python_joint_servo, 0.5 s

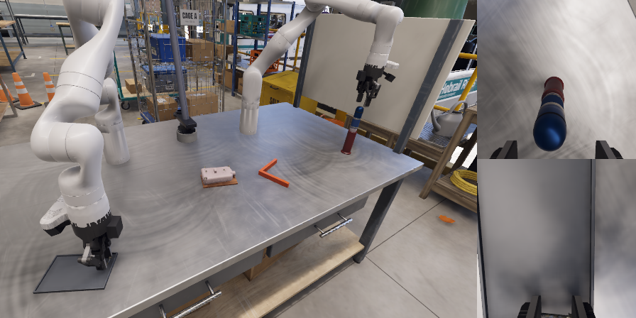R joints 3 49 22 89 -20 47 -90, 574 -437 34, -2 -4 -100, -89 46 0, 25. L joints -60 36 -43 74 24 79 138, 472 635 264, 0 0 -100, 87 -50 0, 63. Camera 1053 -381 554, -71 47 -52, 52 85 6
right.servo_j([0.047, 0.855, 0.392, 1.557, -0.350, 0.812, -1.576])
right.gripper.move(0.025)
left.servo_j([-1.045, 0.631, -0.757, 1.285, 0.424, 1.385, 2.406])
left.gripper.move(0.063)

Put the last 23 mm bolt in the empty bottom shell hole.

right.servo_j([0.071, 0.863, 0.464, 1.548, -0.419, 0.852, -1.780])
right.gripper.move(0.020)
